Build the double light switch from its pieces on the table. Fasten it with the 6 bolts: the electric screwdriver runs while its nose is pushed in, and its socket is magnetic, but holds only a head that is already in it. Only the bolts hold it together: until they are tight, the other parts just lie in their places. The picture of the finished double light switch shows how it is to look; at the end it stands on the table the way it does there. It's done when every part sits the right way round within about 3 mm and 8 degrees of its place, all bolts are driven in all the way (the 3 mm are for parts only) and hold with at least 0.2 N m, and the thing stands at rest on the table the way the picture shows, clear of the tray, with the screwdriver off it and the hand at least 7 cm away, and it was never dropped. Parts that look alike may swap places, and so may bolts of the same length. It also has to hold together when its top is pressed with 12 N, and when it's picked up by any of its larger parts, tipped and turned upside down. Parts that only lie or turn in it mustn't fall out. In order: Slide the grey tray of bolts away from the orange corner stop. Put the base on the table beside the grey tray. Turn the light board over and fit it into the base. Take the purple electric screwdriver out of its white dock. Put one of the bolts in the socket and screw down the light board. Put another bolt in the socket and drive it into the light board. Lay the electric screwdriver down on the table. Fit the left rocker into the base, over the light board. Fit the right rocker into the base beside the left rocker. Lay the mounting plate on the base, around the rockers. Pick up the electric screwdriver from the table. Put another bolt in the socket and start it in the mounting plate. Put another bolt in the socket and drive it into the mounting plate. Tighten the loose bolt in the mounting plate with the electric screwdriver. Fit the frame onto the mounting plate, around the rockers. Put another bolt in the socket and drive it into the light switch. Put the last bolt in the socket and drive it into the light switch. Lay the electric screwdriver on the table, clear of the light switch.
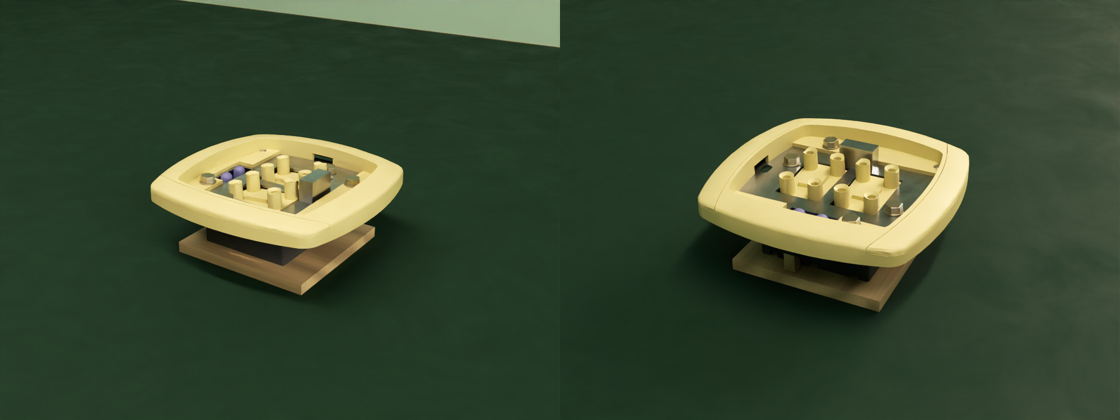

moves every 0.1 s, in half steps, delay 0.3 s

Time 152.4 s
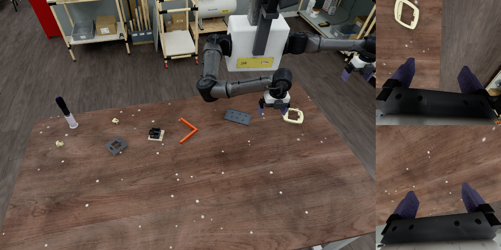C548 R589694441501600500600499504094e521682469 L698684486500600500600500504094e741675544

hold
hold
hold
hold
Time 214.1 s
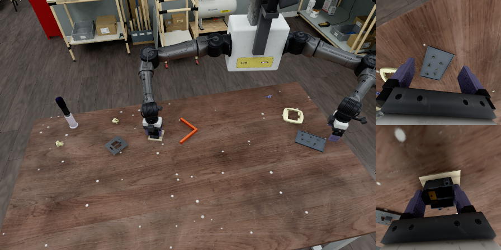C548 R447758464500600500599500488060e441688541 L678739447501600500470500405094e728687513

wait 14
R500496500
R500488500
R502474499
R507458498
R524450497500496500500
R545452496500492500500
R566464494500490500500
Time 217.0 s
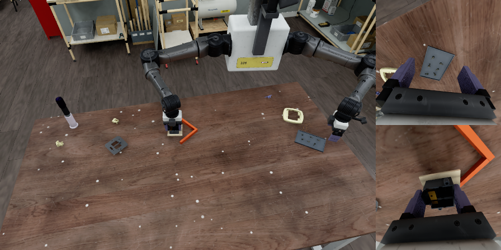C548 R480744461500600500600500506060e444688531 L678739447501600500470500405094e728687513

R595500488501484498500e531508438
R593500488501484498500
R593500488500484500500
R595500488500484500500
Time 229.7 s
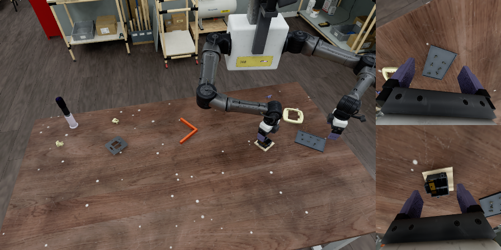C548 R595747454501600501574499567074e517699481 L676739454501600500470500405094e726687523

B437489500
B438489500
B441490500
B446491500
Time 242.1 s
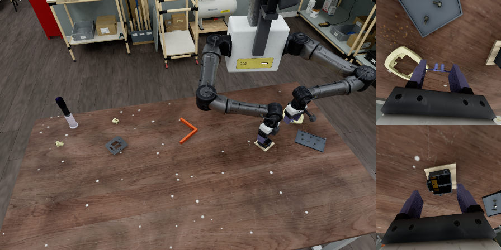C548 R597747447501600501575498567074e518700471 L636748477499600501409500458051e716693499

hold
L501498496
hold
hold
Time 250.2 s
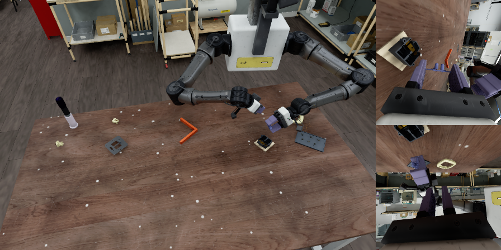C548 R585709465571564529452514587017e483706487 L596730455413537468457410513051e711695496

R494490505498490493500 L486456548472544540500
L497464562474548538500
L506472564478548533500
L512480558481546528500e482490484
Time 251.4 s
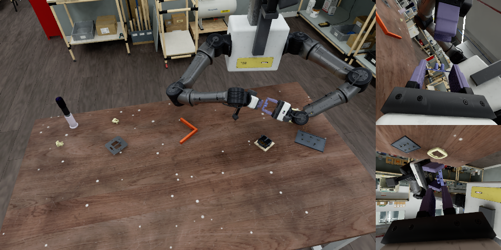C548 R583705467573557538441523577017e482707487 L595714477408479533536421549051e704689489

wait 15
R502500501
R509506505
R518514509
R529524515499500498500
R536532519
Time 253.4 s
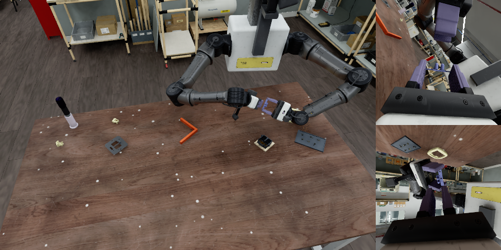C548 R583705467573557538441523577017e483708487 L595714477408479533536421549051e704689489

R532530518501500498500
R525520514
R519512508 L500500500
R512508503
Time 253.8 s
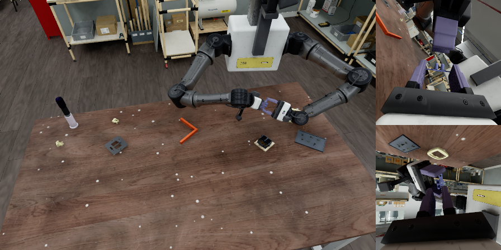C548 R590710470573556538441524577017e486712486 L595714477408479533536421549051e704689489

R506504502
hold
hold
R500500500500500500483
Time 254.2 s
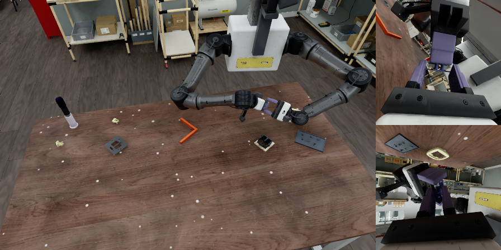C548 R593713472573556538441524577017e488713486 L595714477408479533536421549051e704689489

hold
hold
hold
hold
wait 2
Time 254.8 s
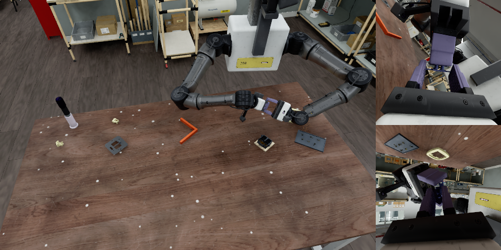C548 R594713472573556538441524577013e488713486 L595714477408479533536421549051e704689489

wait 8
L500500500500500500514
L500500500500500500510
hold
hold
hold
hold
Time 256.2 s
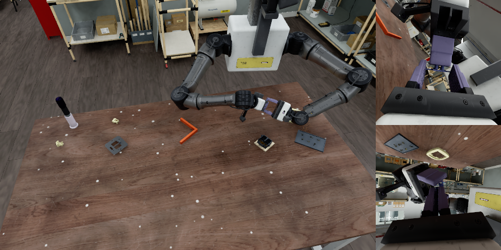C548 R594713472573556538441524577006e488713486 L595714477408479533536421549051e704689489

L512502495
L547512482
L569516476e533492524
L548510485
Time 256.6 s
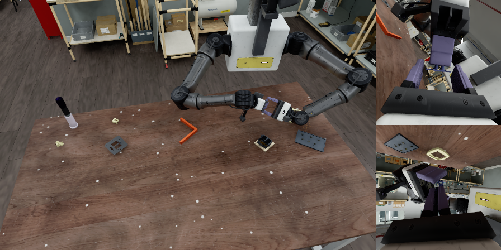C548 R594713472573556538441524577006e488713486 L595714477408479533536421549061e705689490

hold
L498502499500500500500
hold
hold
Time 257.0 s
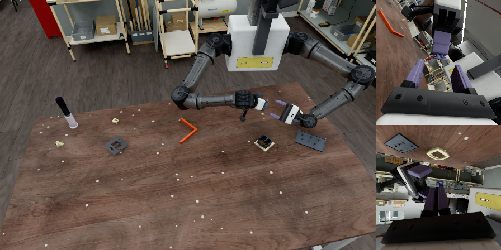C548 R594713472573556538441524577006e488713486 L606717474408479533535421549061e709688493

hold
hold
hold
hold
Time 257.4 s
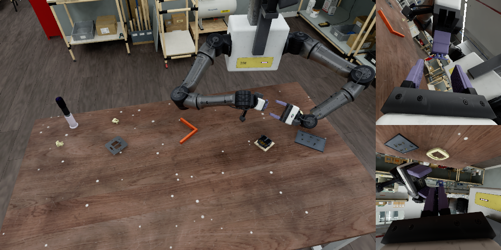C548 R594713472573556538441524577006e488713486 L605717474408479533535421549061e709688493

R500500500
hold
hold
hold
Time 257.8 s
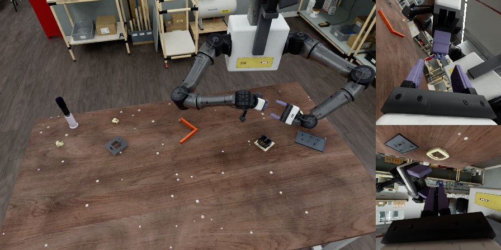C548 R594713472573556538441524577006e488713486 L605717474408479533535421549061e709688493

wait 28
R500500500500502500500 L502498501
R501504496501506502500 L510498501
R501512490502512509500 L524498503
R501520482506524516500 L538496505
R503528474510534524500 L550496506
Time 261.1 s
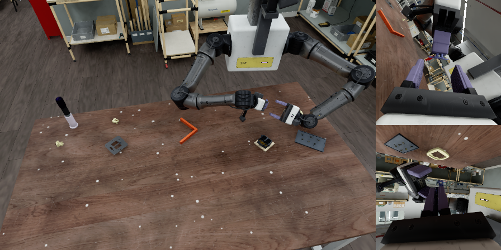C548 R594713472574556538442524578006e488713486 L605717474408479533535421549061e710687494

R503536468512544531500 L554496509e531484528
R500540463511550534500e504464487 L552494509
R501540461512552537500 L552492507
R499540460512552537500 L553494505
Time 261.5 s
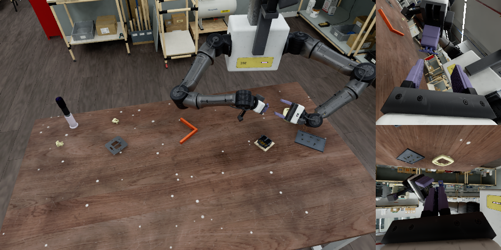C548 R594718467571565526456512589006e488710485 L614716475408479532535420549061e716685499

R500544465512552537500 L543500504
R499540466512552537500 L530496505
R498540464514552537500 L516498503
R496540463514552537500
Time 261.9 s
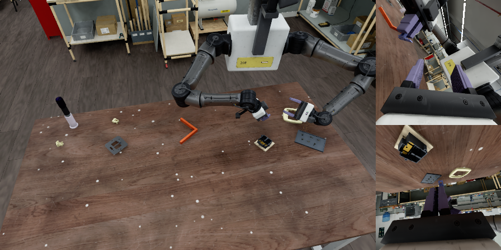C548 R594727459558581508493496600006e492703481 L626715476408479532535420549061e722683505

R497540466512550537500
R497540468512550537500
R496542470513550535500
R498540470511548532500
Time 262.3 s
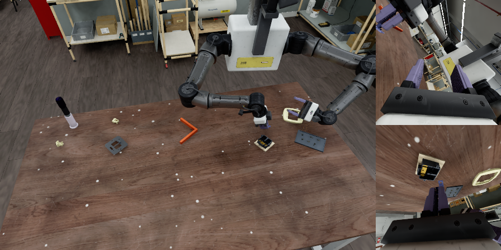C548 R593736452534594499534489594006e502699476 L629715477408479533535421549061e723683507

R498536477509538528500
R499530483506526521500
R498524491503514511500
R499514498501506504500
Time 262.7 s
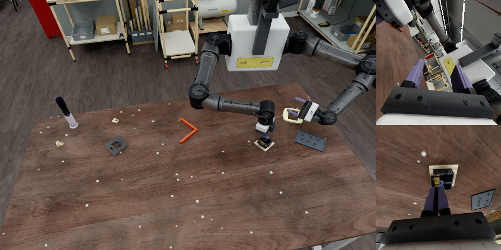C548 R593745445508600500567494574006e514699472 L629715477408479533535421549061e723683507

R500506500500502500500
hold
hold
hold
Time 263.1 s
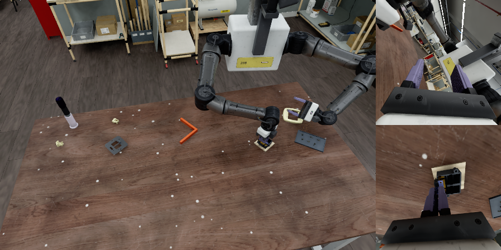C548 R593749444501600502574498567006e517700472 L629715477408479533535421549061e723683507

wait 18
R499504502
R498510501498500499500e496498501
R498512501498502499500
R498510501498502499500
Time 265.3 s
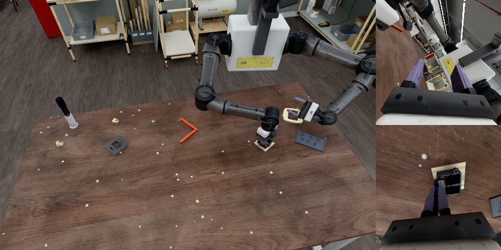C548 R593750444501600502574498567006e517700472 L629715477408479533535421549061e723683507

R499510502
R500506500
hold
R500502500
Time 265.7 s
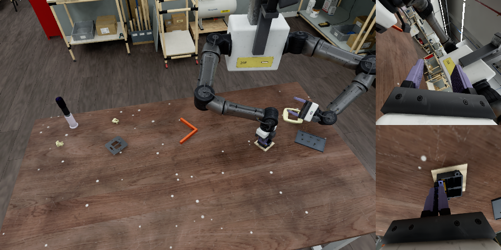C548 R592752444502600500575499566006e516701472 L629715477408479533535421549061e723683507

hold
R501500498
hold
R502500499
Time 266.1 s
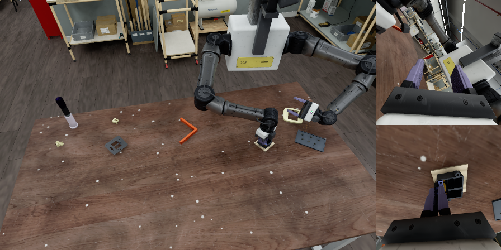C548 R592752444502600500575499566006e516701472 L629715477408479533535421549061e723683507

hold
hold
R500500500
hold
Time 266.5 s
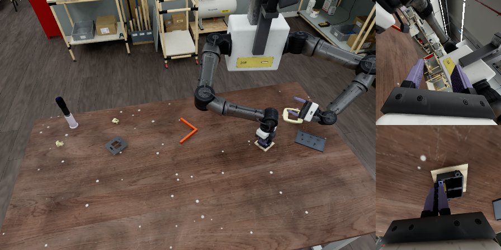C548 R593752444501600500575499567006e516701472 L629715477408479533535421549061e723683507

R498502501
hold
R500500500
hold
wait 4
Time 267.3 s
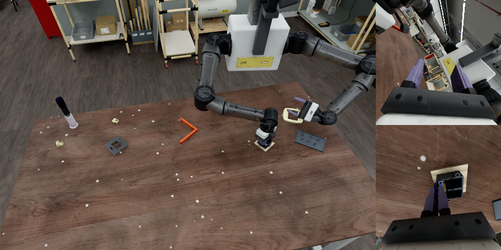C548 R593753444502600500575499566006e516701472 L629715477408479533535421549061e723683507

hold
R500502500
R500506500
R498506499
R498504499
R499504498
R499504498
R500504500
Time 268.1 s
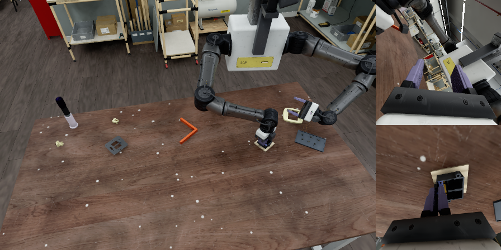C548 R592754444502600500575499567006e516702472 L629715477408479533535421549061e723683507

R500502500500500500514
R500500500500500500506
hold
hold
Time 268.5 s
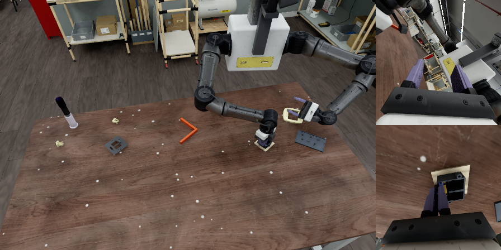C548 R592754444502600501575498567006e516702472 L629715477408479533535421549061e723683507

hold
hold
hold
hold
hold
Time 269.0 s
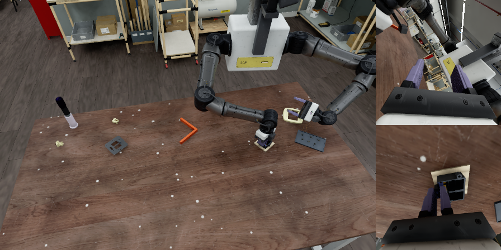C548 R592754444502600500575499567012e516702472 L629715477408479533535421549061e723683507

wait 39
R500494500 L500494500
R500484500 L500484500
R500464500 L500474500
R500438500 L500464500
R501418498 L500456500
R501408498e498446491 L500454500
R502414501 L500460500e506480508
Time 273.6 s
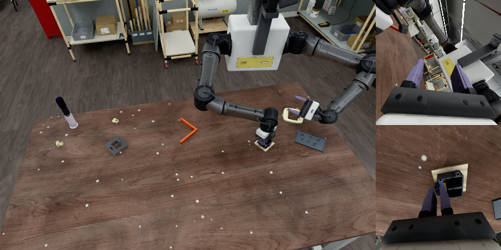C548 R592749444502600500575498567012e515698472 L629710477408479533535421550061e724680508

R499432502e501462496 L500468500
R500458500 L501480498e499486502
R500488500
R500494500
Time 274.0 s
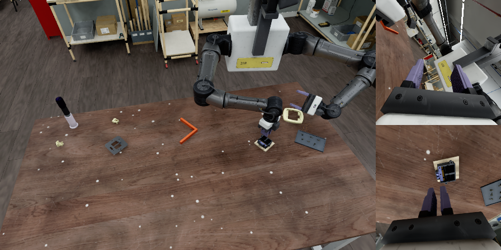C548 R592729444502600500575499567012e515687470 L628701477408479533535421550061e726677510

hold
hold
hold
B503501500
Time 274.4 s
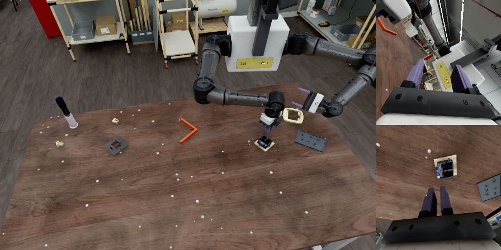C548 R592726444502600500575499567012e515687470 L629699476408479533535421549061e725676510

B514503500
B530505500
B543507500
B550509500
B550509500
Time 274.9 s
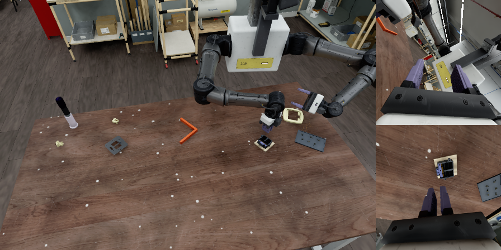C548 R593727439502600501575498567012e517687464 L630700472408479532535420549061e727676504

B542508500
B529505500
L498502508 B513502500
hold
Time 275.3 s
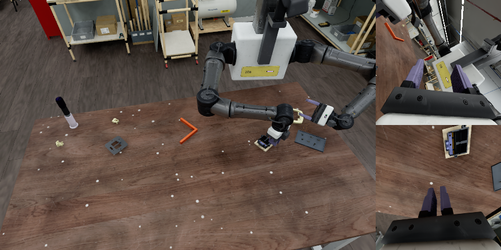C548 R598726418502600500575499567012e521687444 L634699451408479533535421550061e731676483

hold
hold
hold
hold
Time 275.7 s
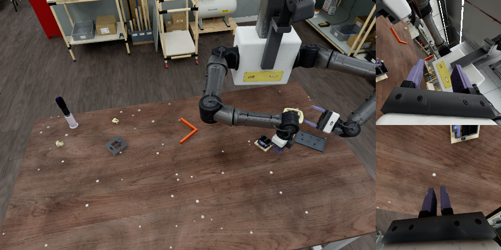C548 R599726413502600501575498567012e522687440 L635700446408479533535421549061e732676480

hold
hold
hold
hold
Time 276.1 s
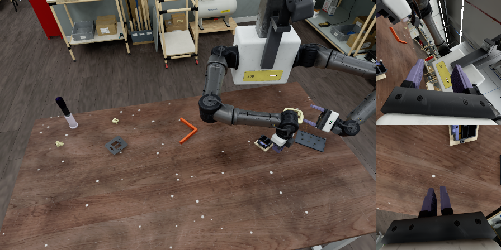C548 R599726414502600500575499567012e522687440 L635699446408479533535421550061e732676480

hold
hold
hold
R500502500 L500502500
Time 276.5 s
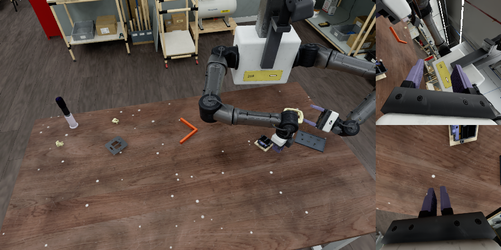C548 R599726414502600500575499567012e522687440 L635699447408479533535421549061e732676480

R500510500 L500510500
R500526500e500526500 L500526500e500526500
R500542500e500544500 L500540500e501544502
R499552502e500554500 L500550500e501554502
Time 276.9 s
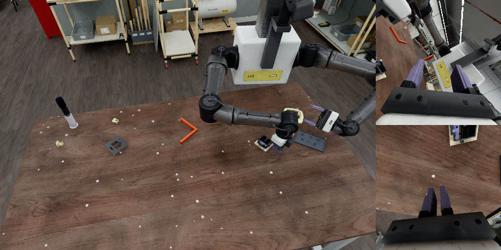C548 R599727414502600500575499567012e522688440 L635700447408479533535421549061e732676480

R500554500e500556500 L500554500e499556502
R500556500e500558500 L500558500e500558500
R500552500e500552500 L500552500e499554502
R500542500e501542498 L500542500
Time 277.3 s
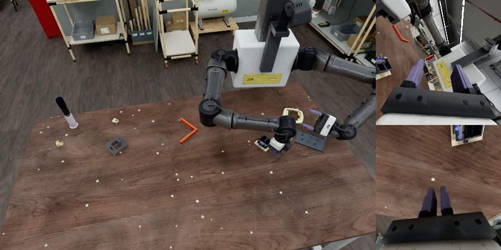C548 R599736414502600501575498567012e522699440 L635709447408479533535420549061e732687480

R500528500 L500528500
L500512500
hold
hold
